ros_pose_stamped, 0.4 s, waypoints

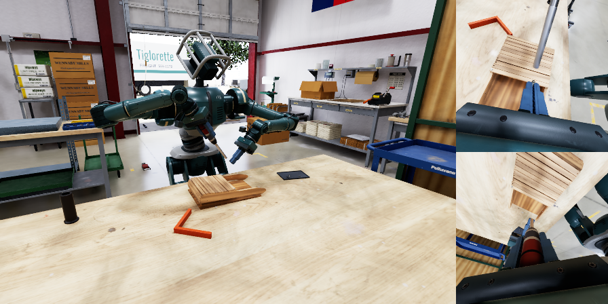R 358 -100 275, 0 58 -82, -82 -47 -33, 30. L 355 18 138, 0 -71 -70, -100 -1 1, 2. Base. Camera 1267 -503 512, -84 46 -30, 48 88 1
right_pose: {position: {x: 0.3580, y: -0.0999, z: 0.2753}, orientation: {x: -0.847, y: 0.437, z: 0.140, w: 0.269}}
right_gripper: {position: 0.0299}
left_pose: {position: {x: 0.3553, y: 0.0177, z: 0.1377}, orientation: {x: 0.656, y: -0.649, z: 0.272, w: 0.274}}
left_gripper: {position: 0.0016}
base: {forward: 0.0000, left: 0.0000, turn_left: 0.000}

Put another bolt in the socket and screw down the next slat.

right_pose: {position: {x: 0.3580, y: -0.1000, z: 0.2759}, orientation: {x: -0.846, y: 0.437, z: 0.140, w: 0.270}}
right_gripper: {position: 0.0000}
left_pose: {position: {x: 0.3554, y: 0.0136, z: 0.1378}, orientation: {x: 0.655, y: -0.649, z: 0.273, w: 0.274}}
left_gripper: {position: 0.0004}
base: {forward: 0.0000, left: -0.0002, turn_left: 0.000}
